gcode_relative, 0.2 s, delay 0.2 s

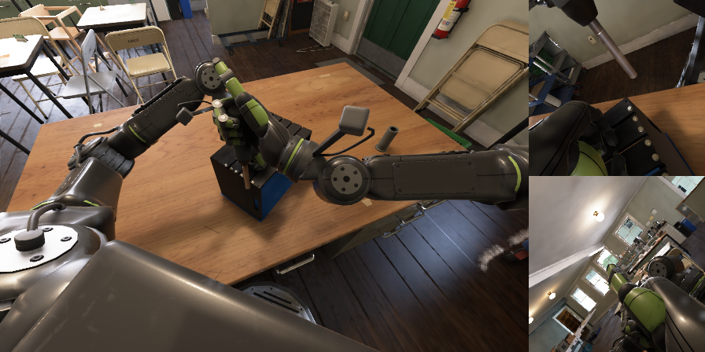R 273 199 430, -48 87 9, 87 46 16, 0, tips 64 95 80, 22 34 63, 5 32 58, -12 29 54, -28 42 70. L 399 182 195, 0 1 -100, 29 96 1, 4, tips 18 -34 106, 18 -62 107, 7 -44 73, -10 -40 66, -22 -40 58. Base. Camera 92 27 608, 56 20 -81, 35 -94 0

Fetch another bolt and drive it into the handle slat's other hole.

T1 G91 G1 X8.9 Y3.9 Z-0.3 A0.2 B0.3 C-1.0 S0.0
T2 G91 G1 X4.2 Y0.2 Z11.2 A-0.4 B1.1 C0.5 S3.8
T2 M100 (index) 0.8 1.0 0.5
